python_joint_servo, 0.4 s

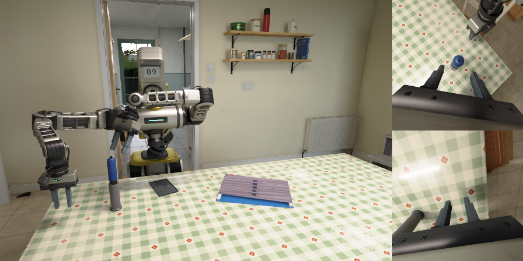R joints 108 64 -115 91 -82 81 25, 457 -378 83, -1 0 -100, 0 -100 0, 30. L joints 116 -2 -90 93 -86 67 48, 374 -178 247, 31 -39 -87, -78 -62 0, 62. Torso joints 305. Base. Camera 1322 -116 554, -93 25 -25, 26 96 0
right.servo_j([1.878, 1.115, -2.006, 1.595, -1.440, 1.414, 0.439])
right.gripper.move(0.030)
left.servo_j([2.027, -0.037, -1.566, 1.628, -1.500, 1.170, 0.846])
left.gripper.move(0.062)
torso.move(0.305)
base.move(0.000, 0.000, 0.000)

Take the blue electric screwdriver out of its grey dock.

left.servo_j([2.013, -0.047, -1.581, 1.620, -1.515, 1.157, 0.846])
